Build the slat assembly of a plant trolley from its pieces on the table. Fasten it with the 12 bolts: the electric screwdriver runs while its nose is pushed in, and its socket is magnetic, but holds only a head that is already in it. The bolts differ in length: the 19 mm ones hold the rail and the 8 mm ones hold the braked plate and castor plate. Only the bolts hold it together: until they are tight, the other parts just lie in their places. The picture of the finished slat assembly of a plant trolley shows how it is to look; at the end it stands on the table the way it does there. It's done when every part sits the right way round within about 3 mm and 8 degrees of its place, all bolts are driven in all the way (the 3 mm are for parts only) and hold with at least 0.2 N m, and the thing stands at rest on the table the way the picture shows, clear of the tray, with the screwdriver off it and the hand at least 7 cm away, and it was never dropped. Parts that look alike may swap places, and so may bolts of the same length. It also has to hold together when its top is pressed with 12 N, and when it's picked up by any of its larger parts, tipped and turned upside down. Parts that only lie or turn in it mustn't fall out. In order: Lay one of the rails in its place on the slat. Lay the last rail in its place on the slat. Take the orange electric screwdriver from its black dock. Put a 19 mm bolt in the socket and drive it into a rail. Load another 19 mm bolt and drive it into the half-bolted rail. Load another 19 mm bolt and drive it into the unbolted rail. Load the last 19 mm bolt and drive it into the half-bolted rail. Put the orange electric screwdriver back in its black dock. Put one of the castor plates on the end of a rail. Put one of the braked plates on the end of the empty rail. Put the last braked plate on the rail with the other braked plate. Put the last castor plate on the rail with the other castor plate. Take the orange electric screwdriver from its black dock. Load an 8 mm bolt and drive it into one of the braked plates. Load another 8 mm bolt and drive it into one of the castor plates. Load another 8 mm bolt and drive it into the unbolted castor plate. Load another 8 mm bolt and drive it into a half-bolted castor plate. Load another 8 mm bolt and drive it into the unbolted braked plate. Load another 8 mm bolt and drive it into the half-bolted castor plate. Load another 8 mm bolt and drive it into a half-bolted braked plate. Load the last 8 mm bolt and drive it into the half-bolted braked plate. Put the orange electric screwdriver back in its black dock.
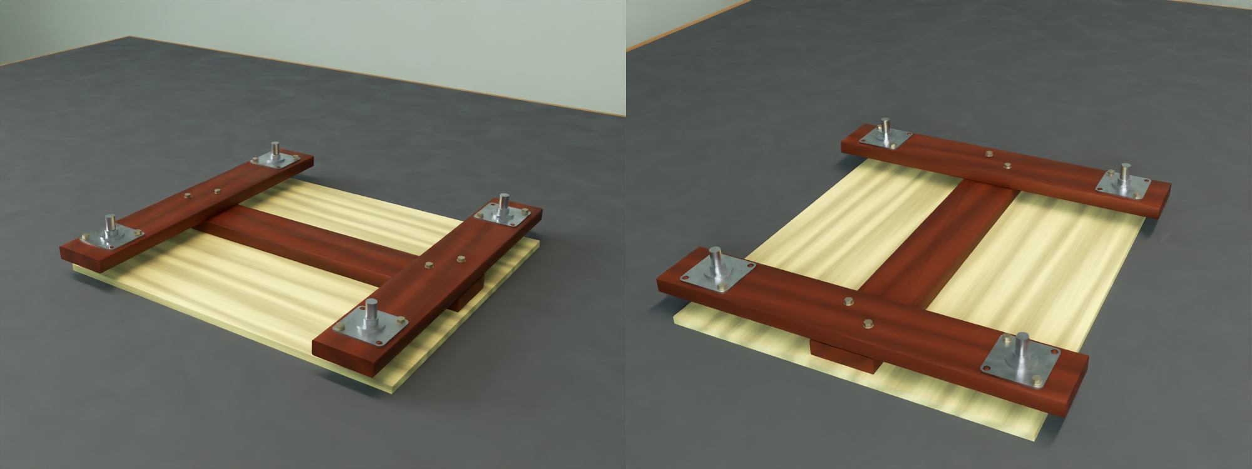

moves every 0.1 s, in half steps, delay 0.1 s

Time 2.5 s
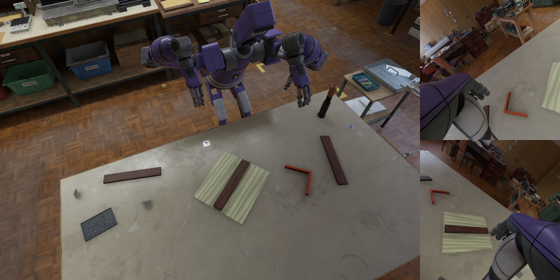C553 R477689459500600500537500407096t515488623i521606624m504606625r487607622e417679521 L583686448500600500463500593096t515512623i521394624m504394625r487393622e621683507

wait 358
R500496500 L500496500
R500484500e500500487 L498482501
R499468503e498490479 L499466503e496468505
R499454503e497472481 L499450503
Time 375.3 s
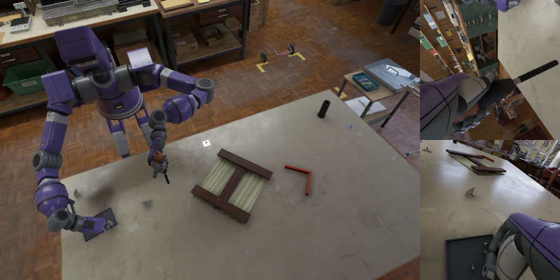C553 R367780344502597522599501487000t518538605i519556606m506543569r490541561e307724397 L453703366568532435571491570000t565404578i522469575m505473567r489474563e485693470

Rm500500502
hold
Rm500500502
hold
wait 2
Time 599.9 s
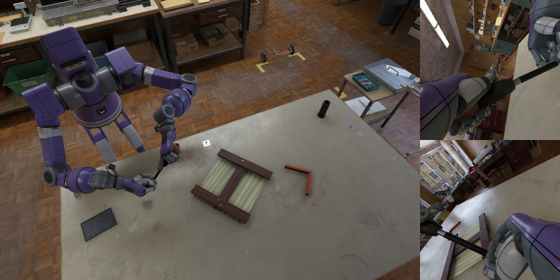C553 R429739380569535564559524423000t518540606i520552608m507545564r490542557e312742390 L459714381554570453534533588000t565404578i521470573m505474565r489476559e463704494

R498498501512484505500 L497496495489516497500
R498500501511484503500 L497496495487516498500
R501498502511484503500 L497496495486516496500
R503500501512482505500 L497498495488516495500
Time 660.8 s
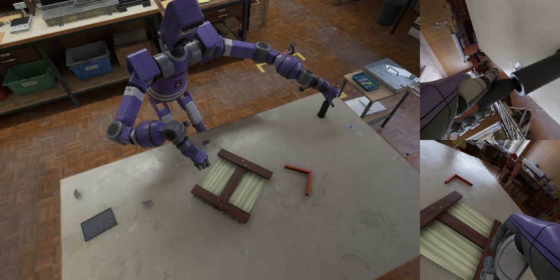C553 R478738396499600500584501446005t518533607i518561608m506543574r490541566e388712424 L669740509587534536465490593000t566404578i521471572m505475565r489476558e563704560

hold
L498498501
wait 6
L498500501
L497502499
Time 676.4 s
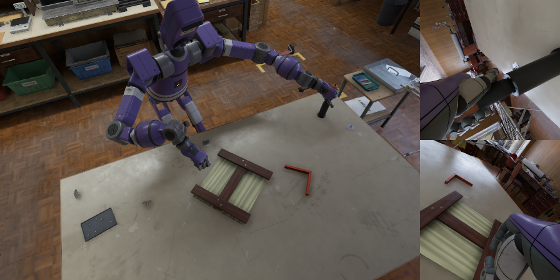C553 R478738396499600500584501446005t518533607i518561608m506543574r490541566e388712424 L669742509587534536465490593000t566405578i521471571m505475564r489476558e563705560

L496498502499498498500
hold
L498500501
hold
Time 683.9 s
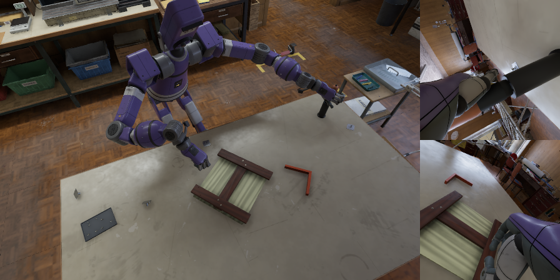C553 R478738396499600500584501446005t518533607i518561608m506543574r490541566e388712424 L669743509587533537464490593000t565405579i523422605m505421610r487425605e563706560

L497500499r500499500
L490498498497500499500t499499500
L481494494496500497500
L473494492496500497500
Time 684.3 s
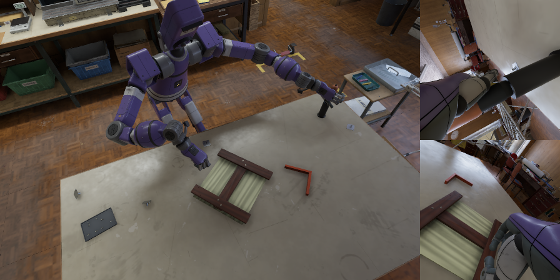C553 R478738396499600500584501446005t518533607i518561608m506543574r490541566e388712424 L668743509587533537464491593000t564405580i523420605m505416611r487421606e562706561

L468494483496500497500t501500500
L466494475
L459496465499500498500
L451496458
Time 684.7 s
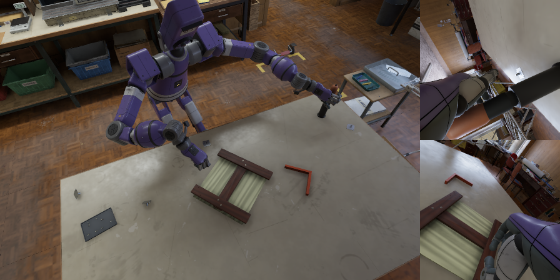C553 R478738396499600500584501446005t518533607i518561608m506543574r490541566e388712424 L661741506587532536464494593000t565404580i523419605m505416611r487421606e562707565

L439494457
L424488459
L421470467
L429442472
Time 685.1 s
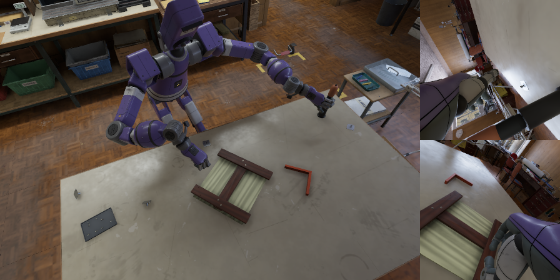C553 R478738396499600500584501446005t518533607i518561608m506543574r490541566e388712424 L648740497588532536464495593000t565404580i523419605m505416611r487421606e561708566

L438420476499500503500e506470508
L447406476497500508500
L446414474494500519500
L436442468490500528500
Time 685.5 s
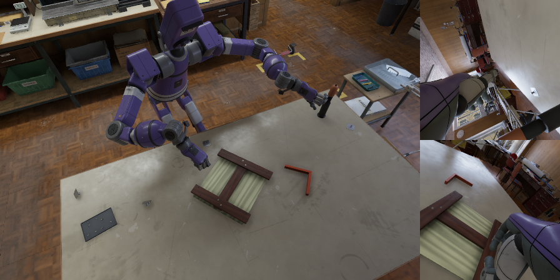C553 R478738396499600500584501446005t518533607i518561608m506543574r490541566e388711424 L635727492588533535464495593000t565404580i523419605m505416611r487421606e562703568

L429464463486500534500
L427474464486500537500
L429480465486500537500
L429484463486500537500e507490469
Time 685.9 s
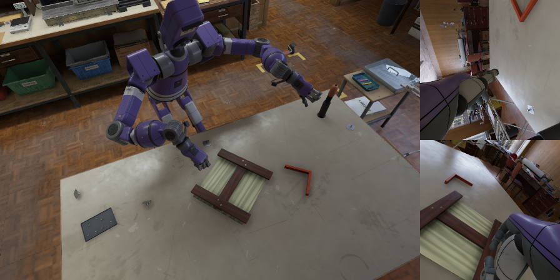C553 R478738396499600500584501446005t518533607i518561608m506543574r490541566e388711424 L619716484577556531466495594000t565404580i523419605m505416611r487421606e563700564

L427484464486500537500
L426484462486500537500
L429484463486500537500
L427484464486500537500
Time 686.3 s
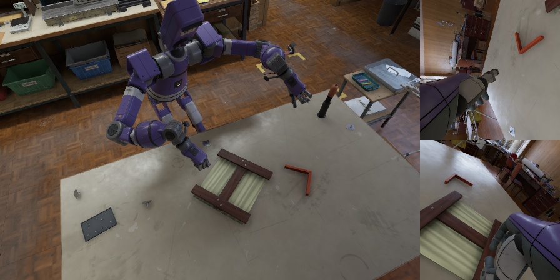C553 R478738396499600500584501446005t518533607i518561608m506543574r490541566e388712424 L603713476559578523468496595000t565404580i523419605m505416611r487421606e565699558

L430484467487500536500
L430484467487500536500
L429484467486500537500
L429486467485502535500
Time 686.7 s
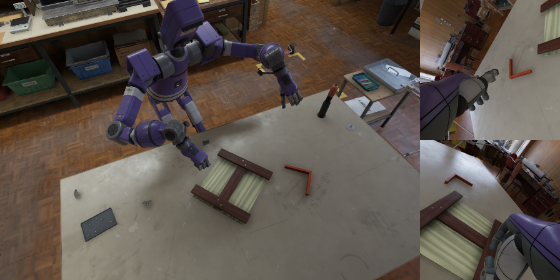C553 R478738396499600500584501446005t518533607i518561608m506543574r490541566e388712424 L588711469538591516469497595000t565404580i523419605m505416611r487421606e565699550

L433488467486502534500
L443492469489500531500e497502477
L453494475492500524500
L463496481493500517500
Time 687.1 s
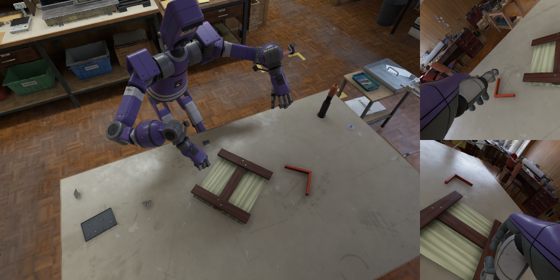C553 R478738396499600500584501446005t518533607i518561608m506543574r490541566e388712424 L571708461511599505470499595000t565404580i523419605m505416611r487421606e564700544

L472498485494500514500
L484498490496500509500
L491500496498500505500
hold
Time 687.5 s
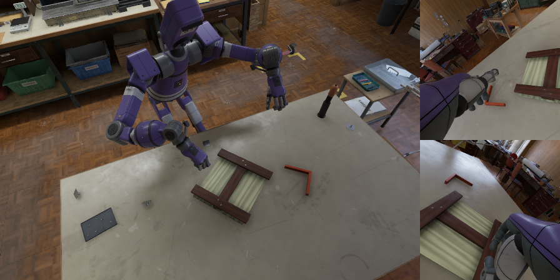C553 R478738396499600500584501446005t518533607i518561608m506543574r490541566e388711424 L564707458501600501470500595000t565404580i523419605m505416611r487421606e563701542

hold
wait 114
R495502498t500497500i500503500
R486506496500502500500t500499500i500501500
R471510493500506500500t499495500i499505500
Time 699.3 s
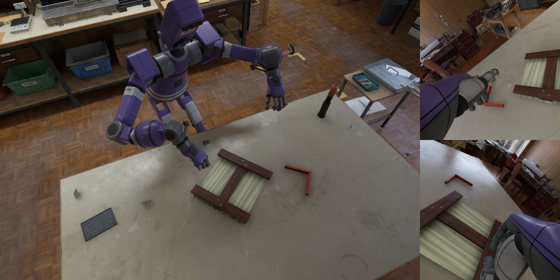C553 R478738396499600500584501446005t518532607i518562608m506543574r490541566e388711425 L564707458500600501470499596000t565404580i523419605m505416611r487421606e563701542

R453516488500512500500t499495500i499505499m500500501
R435524484500520500500
R417532480500526500500t500498500i500502500
R408536476500530500500
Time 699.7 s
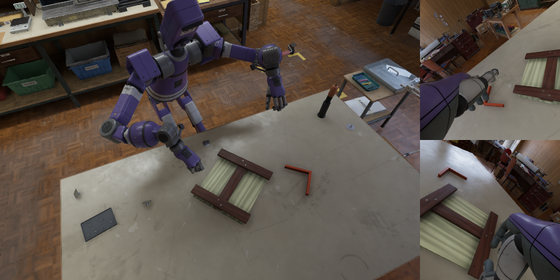C553 R471741394499600500580501440013t517527606i517567608m506543574r490541566e379710428 L564707458500600501470499596000t565404580i523419605m505416611r487421606e563701542

R404536472500532500500
R405536471500534500500
R408534471500532500500
R407534474500530500500
